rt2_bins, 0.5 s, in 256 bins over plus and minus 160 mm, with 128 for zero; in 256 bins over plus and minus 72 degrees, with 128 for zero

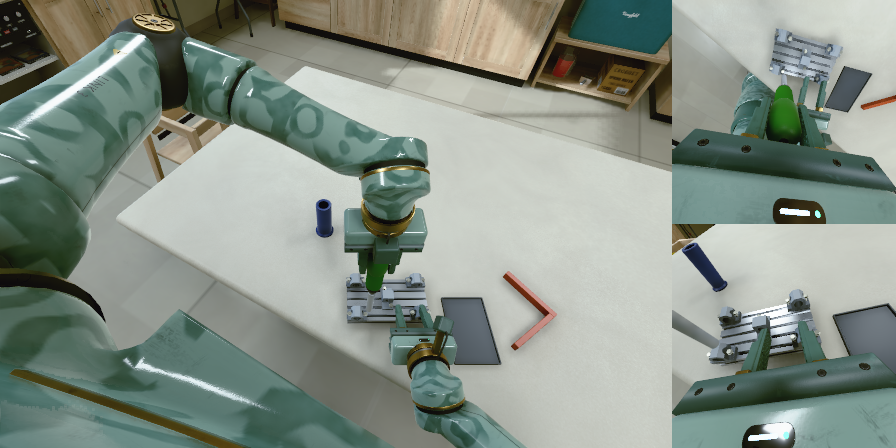R 418 42 61, 77 44 -47, 50 -86 0, 39. L 375 120 246, 0 0 -100, 50 -86 0, 36. Base. Camera 98 37 719, 53 31 -79, 50 -87 0

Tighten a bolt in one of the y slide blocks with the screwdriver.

0 128 128 128 128 128 128 165 126 126 118 128 128 128 195 128 128 128
